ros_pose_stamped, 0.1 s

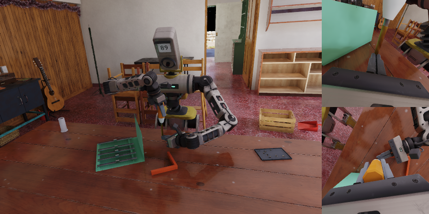R 377 15 980, -19 18 -97, 70 72 0, 33. L 387 22 835, -51 -82 -25, -85 52 1, 2. Base. Camera 1347 304 1417, -89 -27 -37, -26 96 -6
right_pose: {position: {x: 0.3767, y: 0.0149, z: 0.9801}, orientation: {x: -0.373, y: -0.918, z: -0.051, w: 0.122}}
right_gripper: {position: 0.0325}
left_pose: {position: {x: 0.3866, y: 0.0217, z: 0.8352}, orientation: {x: 0.388, y: -0.690, z: 0.297, w: 0.535}}
left_gripper: {position: 0.0018}
base: {forward: 0.0000, left: 0.0000, turn_left: 0.000}

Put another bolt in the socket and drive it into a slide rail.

right_pose: {position: {x: 0.3769, y: 0.0161, z: 0.9782}, orientation: {x: -0.374, y: -0.918, z: -0.052, w: 0.120}}
right_gripper: {position: 0.0226}
left_pose: {position: {x: 0.3867, y: 0.0218, z: 0.8376}, orientation: {x: 0.387, y: -0.687, z: 0.299, w: 0.537}}
left_gripper: {position: 0.0000}
